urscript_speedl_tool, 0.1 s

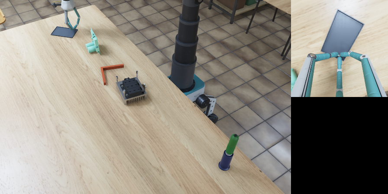R -456 1109 1684, 0 100 1, 29 -1 96, 6, tips 0 -11 199, 7 4 198, -7 4 198. Base. Camera 1141, 1 72 69, 100 -1 0

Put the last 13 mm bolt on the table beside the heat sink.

speedl(in_tool([-0.082, -0.051, -0.142, 0.02, 0.05, -0.31]), a=5)
rq_move(255)
set_thumb([0.000, 0.000, 0.000])
set_index([0.000, 0.000, 0.000])
set_middle([0.000, 0.000, 0.000])
set_base([0.000, 0.000, 0.00])
